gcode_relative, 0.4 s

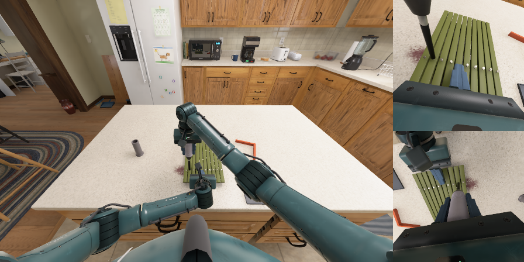R 522 36 184, 0 0 -100, -6 100 0, 34. L 500 -26 50, 83 0 -56, 0 -100 0, 0. Base. Head 0 39. Camera 114 0 634, 78 0 -63, 0 -100 0

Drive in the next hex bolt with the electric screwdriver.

T1 G91 G1 X-0.1 Y-0.1 Z-3.3 A0.0 B0.2 C14.6 S0.3
